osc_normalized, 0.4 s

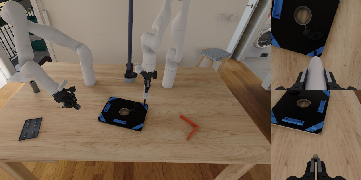R 439 -309 108, 6 62 -78, 100 -3 6, 3. L 338 118 189, -1 1 -100, -100 -4 1, 30. Camera 1072 28 783, -77 2 -64, 0 100 4

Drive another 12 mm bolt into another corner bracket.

[-0.134, 0.346, 0.050, 0.271, 0.053, -0.058, 1.00, -0.003, -0.001, -0.009, 0.000, 0.000, 0.000, 0.99]
